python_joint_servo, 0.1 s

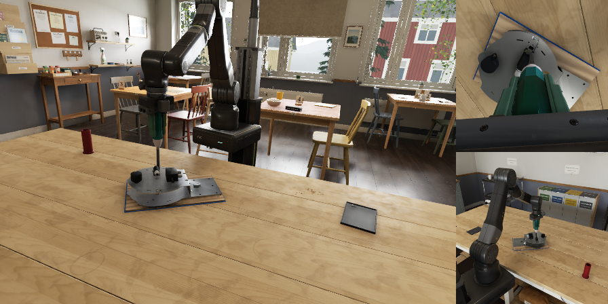R joints -16 41 78 -1 62 -68, 593 83 962, -1 -2 -100, -100 10 0, 31. Torso joints 463. Base. Camera 1221 768 1227, -79 -50 -34, -55 83 5
arm.servo_j([-0.282, 0.712, 1.359, -0.017, 1.080, -1.183])
arm.gripper.move(0.031)
torso.move(0.463)
base.move(0.000, 0.000, 0.000)

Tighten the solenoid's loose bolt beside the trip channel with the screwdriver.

arm.servo_j([-0.281, 0.714, 1.363, -0.014, 1.071, -1.184])
arm.gripper.move(0.001)
